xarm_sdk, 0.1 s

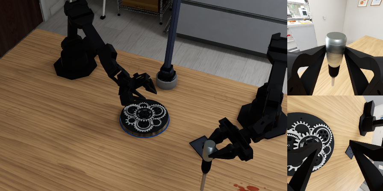R 241 17 131, -36 57 -74, -16 74 65, 60. L 574 360 316, 72 -67 -18, -68 -73 -1, 35. Camera 1323 502 1231, -66 -31 -68, -41 91 -1
right.set_servo_cartesian([241.1, 17.3, 130.6, 138.6, -9.7, -159.0])
right.set_gripper_position(777)
left.set_servo_cartesian([574.0, 359.8, 316.2, -177.0, -79.8, -45.8])
left.set_gripper_position(446)

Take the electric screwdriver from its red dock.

right.set_servo_cartesian([249.7, 23.2, 142.5, 134.7, -16.4, -167.4])
left.set_servo_cartesian([560.8, 317.0, 312.8, -177.1, -79.9, -49.9])
left.set_gripper_position(318)
